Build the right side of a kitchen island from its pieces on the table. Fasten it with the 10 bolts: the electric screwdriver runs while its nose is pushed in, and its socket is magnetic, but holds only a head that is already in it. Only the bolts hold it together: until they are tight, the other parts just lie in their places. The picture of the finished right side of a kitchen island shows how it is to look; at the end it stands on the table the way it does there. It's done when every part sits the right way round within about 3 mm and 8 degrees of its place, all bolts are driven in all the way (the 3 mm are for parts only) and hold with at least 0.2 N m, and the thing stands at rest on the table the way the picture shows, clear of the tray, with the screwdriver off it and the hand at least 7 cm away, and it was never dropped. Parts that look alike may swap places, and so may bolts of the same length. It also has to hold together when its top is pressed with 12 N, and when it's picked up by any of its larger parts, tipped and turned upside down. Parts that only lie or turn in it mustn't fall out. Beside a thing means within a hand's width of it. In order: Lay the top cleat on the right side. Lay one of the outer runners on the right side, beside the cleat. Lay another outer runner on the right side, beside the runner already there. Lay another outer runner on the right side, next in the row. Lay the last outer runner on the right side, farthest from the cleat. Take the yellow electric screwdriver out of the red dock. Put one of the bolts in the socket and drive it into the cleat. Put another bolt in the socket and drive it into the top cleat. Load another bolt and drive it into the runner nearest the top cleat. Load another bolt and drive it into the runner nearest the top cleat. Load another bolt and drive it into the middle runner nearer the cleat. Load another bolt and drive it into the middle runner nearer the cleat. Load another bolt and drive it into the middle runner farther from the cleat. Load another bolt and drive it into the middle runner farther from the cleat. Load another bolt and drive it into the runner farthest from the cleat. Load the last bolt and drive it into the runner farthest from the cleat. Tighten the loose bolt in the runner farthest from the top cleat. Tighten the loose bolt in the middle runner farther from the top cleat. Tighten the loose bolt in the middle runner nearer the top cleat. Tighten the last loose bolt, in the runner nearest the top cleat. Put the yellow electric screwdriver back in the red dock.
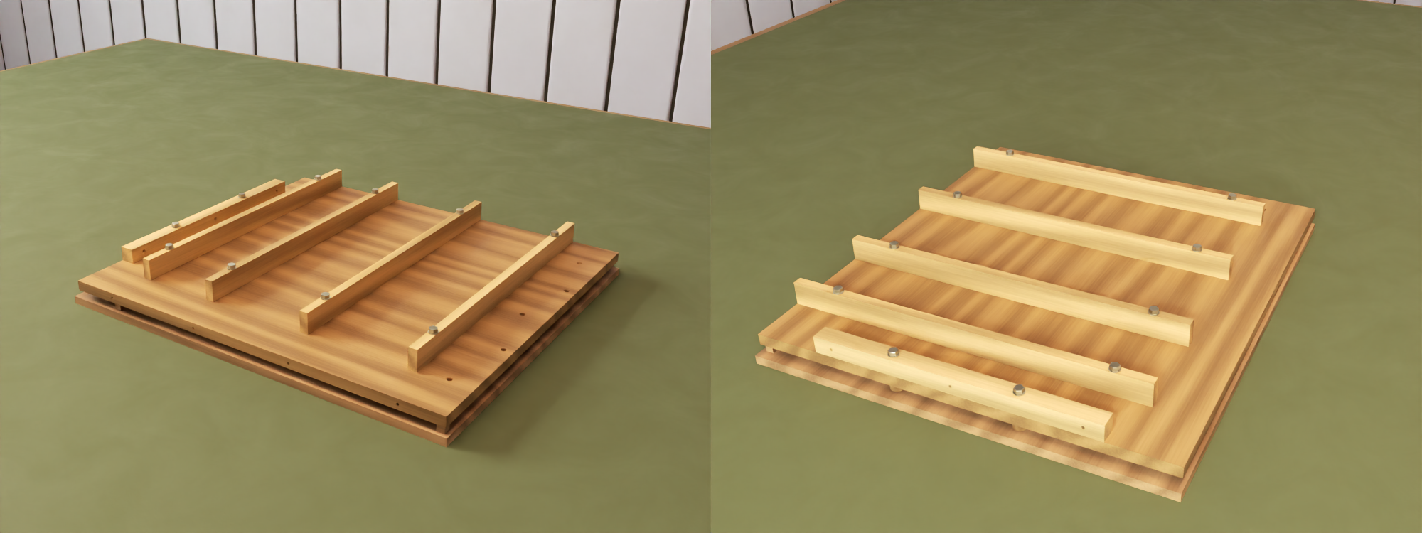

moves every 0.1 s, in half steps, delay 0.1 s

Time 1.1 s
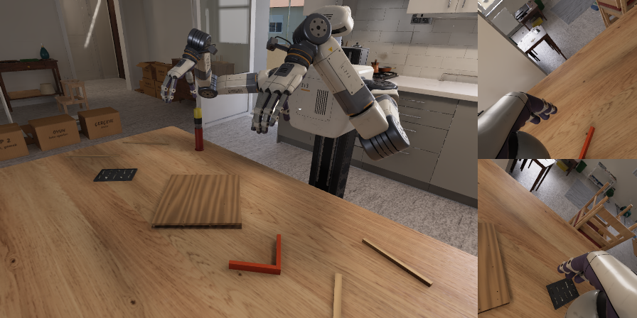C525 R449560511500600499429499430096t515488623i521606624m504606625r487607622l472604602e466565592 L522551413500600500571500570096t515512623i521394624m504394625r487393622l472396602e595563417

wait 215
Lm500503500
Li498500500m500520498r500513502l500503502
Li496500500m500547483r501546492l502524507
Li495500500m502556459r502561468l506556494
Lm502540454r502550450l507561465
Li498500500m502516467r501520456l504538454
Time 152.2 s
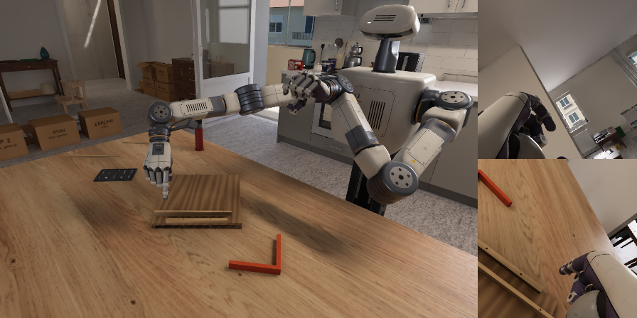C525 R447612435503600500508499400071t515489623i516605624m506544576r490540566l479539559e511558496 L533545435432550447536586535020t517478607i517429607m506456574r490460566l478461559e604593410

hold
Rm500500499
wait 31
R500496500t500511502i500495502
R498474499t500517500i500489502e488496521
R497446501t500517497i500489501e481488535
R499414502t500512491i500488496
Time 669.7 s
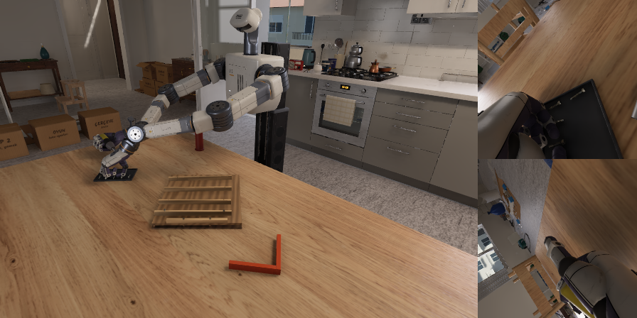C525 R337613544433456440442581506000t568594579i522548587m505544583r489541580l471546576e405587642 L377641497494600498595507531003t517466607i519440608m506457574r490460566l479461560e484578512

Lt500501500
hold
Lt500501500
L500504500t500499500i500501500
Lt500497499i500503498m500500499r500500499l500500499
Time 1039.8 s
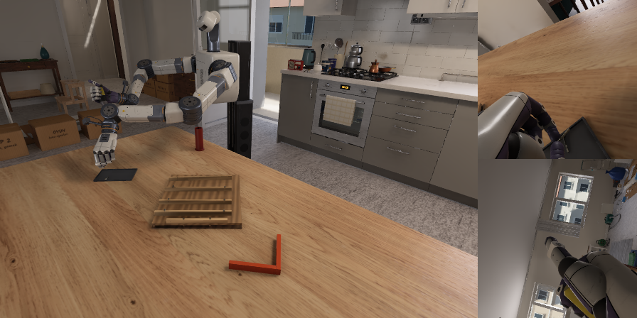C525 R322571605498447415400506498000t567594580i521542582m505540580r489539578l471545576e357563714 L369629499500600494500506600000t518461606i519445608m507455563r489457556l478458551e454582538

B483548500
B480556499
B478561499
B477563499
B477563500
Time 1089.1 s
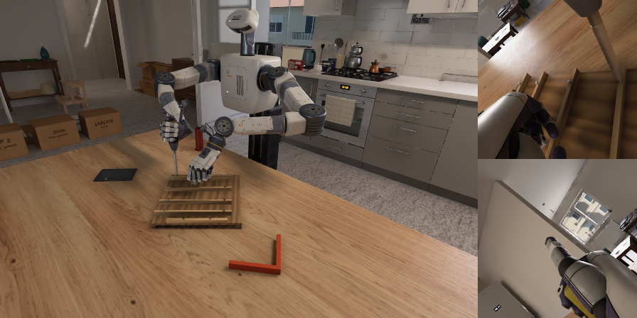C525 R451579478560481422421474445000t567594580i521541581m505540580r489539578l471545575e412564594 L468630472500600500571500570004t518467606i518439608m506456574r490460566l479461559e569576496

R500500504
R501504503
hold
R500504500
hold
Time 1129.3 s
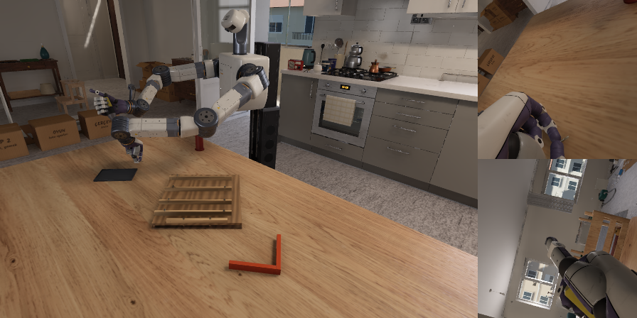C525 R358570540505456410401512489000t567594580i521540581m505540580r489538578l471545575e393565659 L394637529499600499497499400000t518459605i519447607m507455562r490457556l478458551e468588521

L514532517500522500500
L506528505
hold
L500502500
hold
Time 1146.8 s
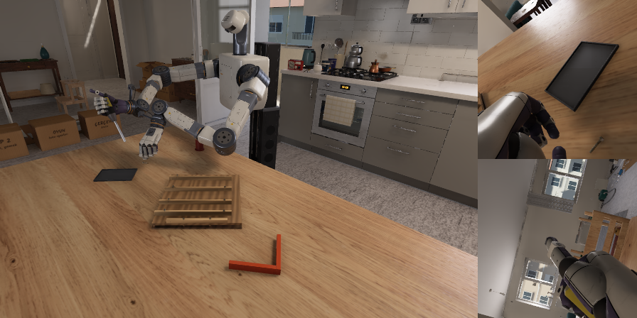C525 R358570540505456410401512489000t567594580i521540581m505540580r489538578l471545575e393565659 L405632526500600499535501594003t518466606i518440608m507456574r490460566l479461560e488606518

Le494424446
Le491424452
Le488420459
Le491436472
hold
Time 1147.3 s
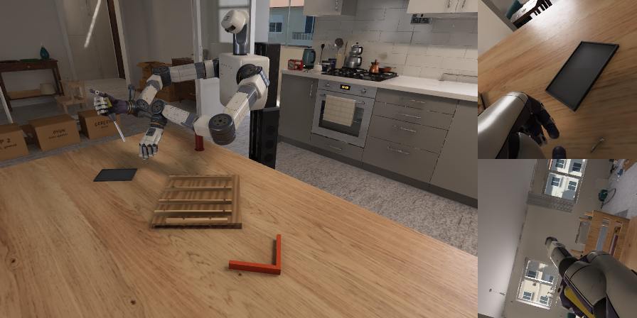C525 R358570540505456410401512489000t567594580i521540581m505540580r489538578l471545575e393565659 L405632526500600499534501594003t518466606i518440608m507456574r490460566l479461560e486588507

hold
hold
hold
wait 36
R500498500501500498500
R490510498500500491500 L497504503500494500500
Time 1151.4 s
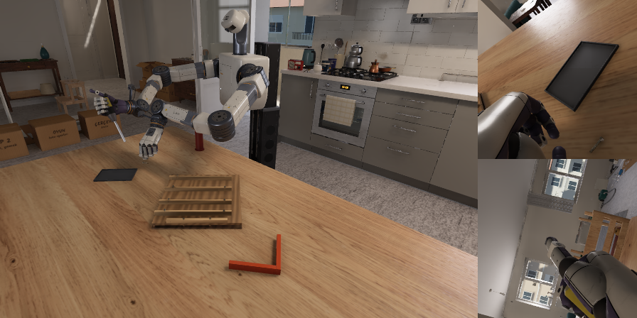C525 R358570540505456410401512489000t567594580i521540581m505540580r489538578l471545575e393565659 L405632526500600499535501594003t518466606i518440608m507456574r490460566l479461560e486587507

R475526493497502483500 L490510508500488500500
R454546485494504471500 L479516517502478501500
R440562481491506458500 L472520522502470501500
R434572481488506450500 L471526524500470500500
R438582482488506446500 L476532520500474500500e458514538
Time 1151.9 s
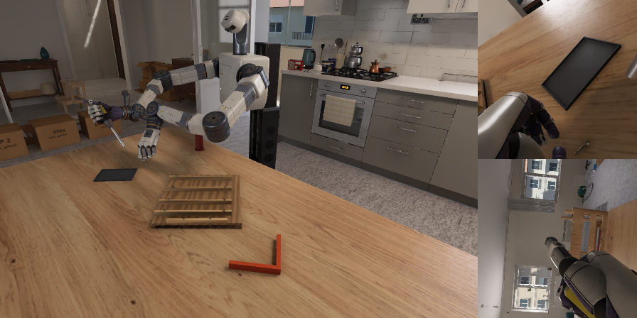C525 R346581536491451413407536490000t567594580i521540581m505540580r489538578l471545575e397572652 L400636530500600500517500598003t518466606i518440608m507456574r490460566l479461560e478590514

R443584489487506443500 L485532513500482500500
R454584494487506443500 L493528506500490500500
R463584503487508441500 L497520501
R475582506487508443500 L499510502
R484580510487508443500
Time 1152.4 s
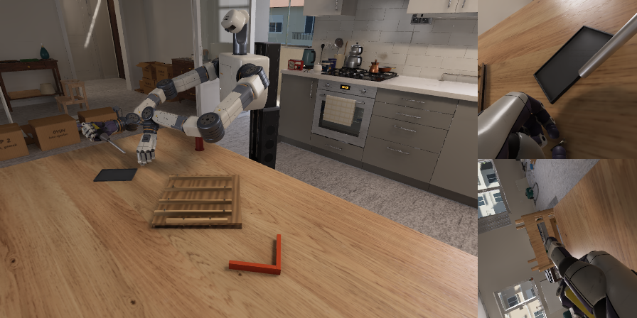C525 R335601536463452421432572487000t567594580i521540581m505540580r489539578l471545575e402582645 L398642531500600500509500600003t518466606i518440608m507456574r490460566l479461560e474592518

R493578515488506446500
R497562516490504456500
R500544513494504466500
R501524507497502479500
hold
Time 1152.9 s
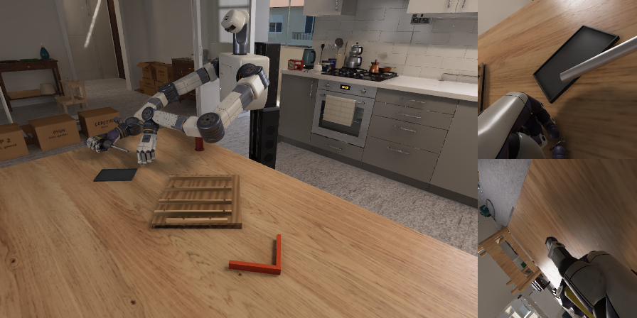C525 R333615539446460426458589483000t566594580i521540581m505540580r489539578l471545575e404586646 L398642531500600500509500600003t518466606i518440608m507456574r490460566l479461560e474593518

hold
hold
R500498500
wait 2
L500500500
L500502500
L500504500
hold
L502504501i500499500
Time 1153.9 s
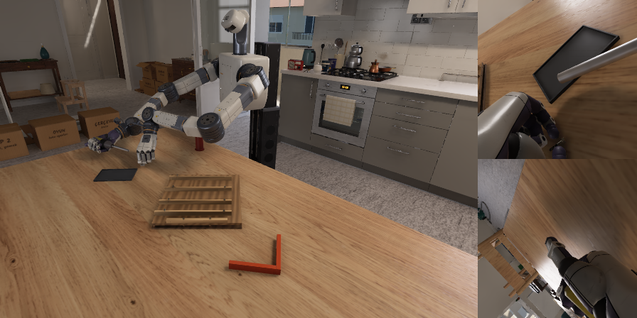C525 R333616539446461426459590483000t567594580i521540581m505540580r489539578l471545575e403586646 L398642531500600500509500600003t518466606i518440607m507456574r490460566l479461560e474593518

R500500500 Li500500501
Lt500497499i500502500r500500499l500500499
Lt500495498i500505499m500500497r500500497l500500497
Lt501494497i501506497l501500497
Li501505498m500500497r500500497
Lt500497499m500500497r500500497l501499498
Lt500500501i500500501m500500497r500500497l500500498
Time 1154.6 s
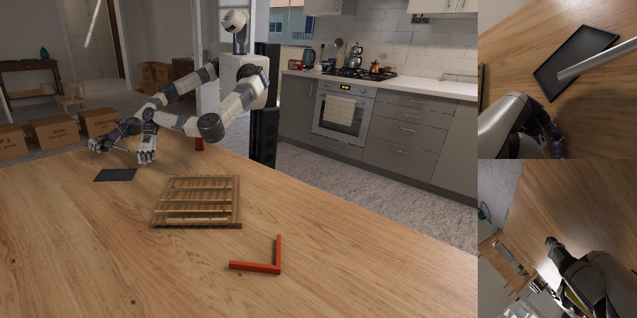C525 R333616539446461426459590483000t567594580i521540581m505540580r489539578l471545575e403586646 L398642531500600500509500600000t518460603i519446605m507456570r490460563l479461557e474593518

L500502500t500498500i500501500m500500497r500500497l500500498
Lt500499500m500500497r500500497l500500498
Lt500498500i500502501m500500497l500499498
Lt500500501i500500501m500500497r500499498l500499498
Lm500499499
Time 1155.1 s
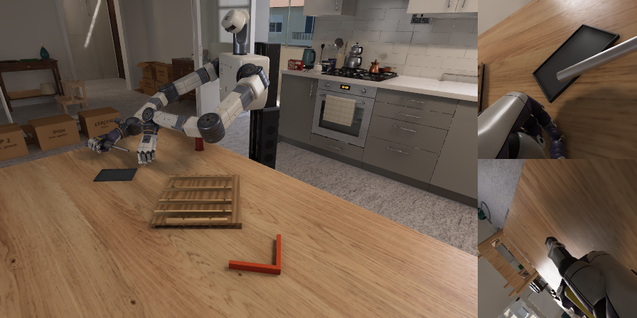C525 R333616539446461426459590483000t567594580i521540581m505540580r489539578l471545575e403586646 L398642531500600500509500600000t518460605i519446606m507456565r490460559l479460553e474593518

Lt500501500i500499501m500500501r499498500l500499500
Lm500500503r500499502l500500502
Lt500499500i500501501m500500504r500500503l500501503
Lt500497499i500502500m500500502r500500502l500501502
Lm500500499r500500499l500500499
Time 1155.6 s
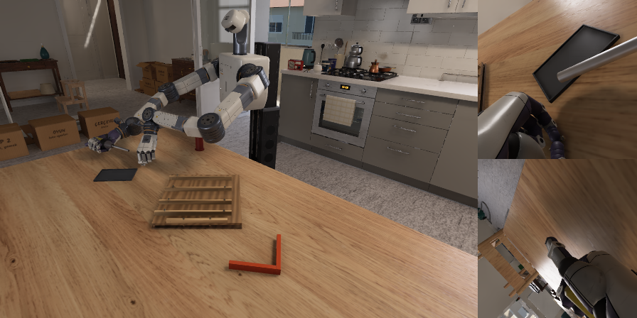C525 R333616539446461426459590483000t567594580i521540581m505540580r489539578l471545575e403586646 L398642531500600500509500600000t518460605i519446606m507456568r490459560l479460555e475593518

hold
Lr500500499
hold
hold
Lt500497499i500503499r500499499e526618578
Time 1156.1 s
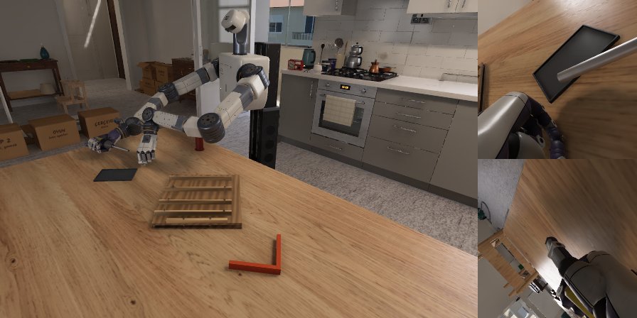C525 R333616539446461426459590483000t567594580i521540581m505540580r489539578l471545575e403586646 L398642531500600500509500600000t518460605i519446606m507456566r490458559l478460553e474593518

R500500500499500497500 Lt500496499m500499498l500499499
Lt500496498i501504498r500499498
L508504493i501504499m500499498l500499498
Lt500498499i500502500l501500500
L501502498m500501501r500501501
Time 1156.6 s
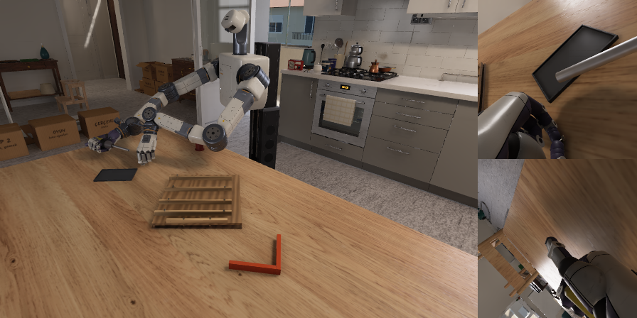C525 R333616539446461426459590482000t567594580i521540581m505540580r489539578l471545575e403586647 L398642532500600500509500600000t518460605i519447606m507455564r490457557l478458552e478607528

L501496498m500501502l501501502
R498498499 L501488498r500501502
L498476495504504502500m499500502
L493468490511512505500t500497499
L490460480519522511500i501503499
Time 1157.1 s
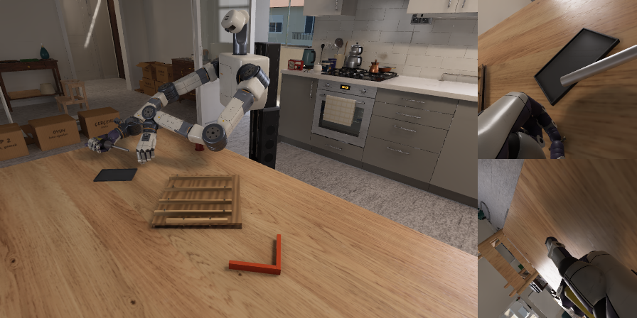C525 R333616539445461426459590482000t567594580i521540581m505540580r489539578l471545575e403586647 L397638531499600503512497599000t518460605i519447607m506456567r490459559l479459554e478606526

L485456471528530515500t500496499i501503498
L481450465534536518500t500496498i501504497m500500499r499499499l500500499
L475452469532536517500t500495498i500505497m500499498r499499498l500499499
L469458481524530515500m500500497l500499498
L467472496517520510500i501506497m500499497r500499498
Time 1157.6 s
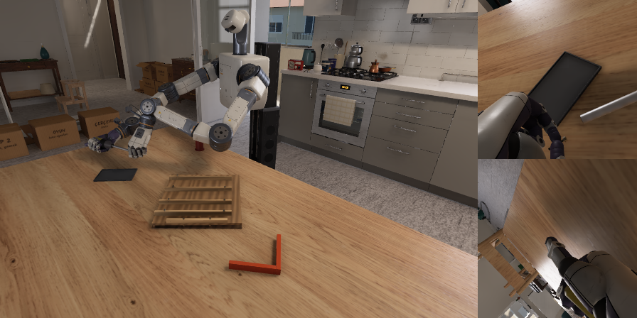C525 R333616539446461426459590482000t566594580i521540581m505540580r489539578l471545575e403586647 L392628525491596527539478589000t518459606i519447607m506455565r490458558l479459552e484603518

L474486503r500499498
L484494506l500500499
L493500506
L496500505
L497500503
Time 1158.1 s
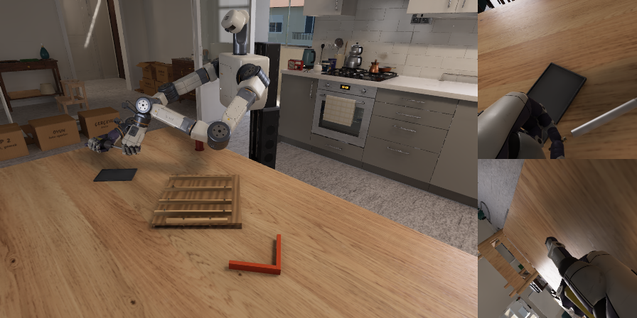C525 R333616539445461426459590482000t567594580i521540581m505540580r489539578l471545575e403586647 L388626526490594532543476587000t518459606i519447608m506455563r490457556l478458551e482602519

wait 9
Li501506496
Lt501494497
L497498501t501490494i502510493
L495496502t502488493i503512492
L494496504
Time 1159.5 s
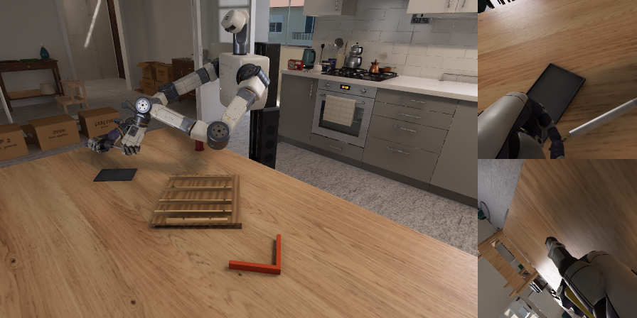C525 R333616539445461426459590482000t567594580i521540581m505540580r489539578l471545575e403586647 L387626526490594532543476587000t518459606i519447608m506455563r490457556l478459551e481601519

L494498504i502512491
L492498503
L492498503
L490498507
L486500511
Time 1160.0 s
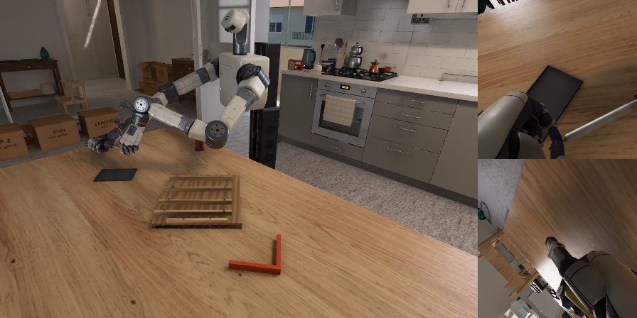C525 R333616539445461426459590482000t567594580i521540581m505540580r489539578l471545575e403586647 L386625527490594531543476587000t518459606i520447608m506455563r490457556l478459551e479601520

L483500512
L484500510i502513491
L487500509
L489498510
L489498510
